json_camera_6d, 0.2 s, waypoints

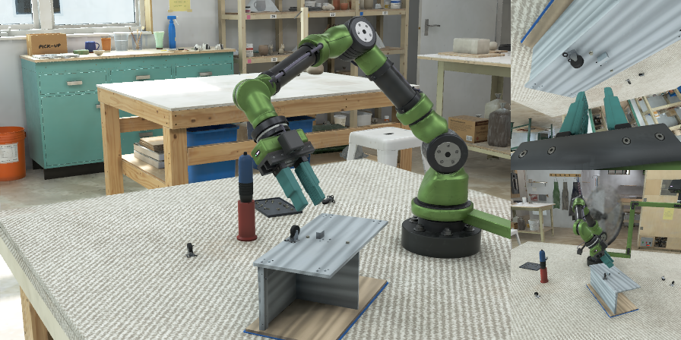R 91 50 1255, 45 84 -29, 81 -25 54, 28. Camera 540, -2 -97 -23
{"arm": {"position": [0.091, 0.050, 1.255], "rotation": [-0.380, 0.478, 0.792, 0.807, -0.247, 0.537], "gripper": 0.028}}

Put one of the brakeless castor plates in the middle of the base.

{"arm": {"position": [0.095, 0.056, 1.255], "rotation": [-0.504, 0.216, 0.836, 0.828, -0.155, 0.539], "gripper": 0.028}}
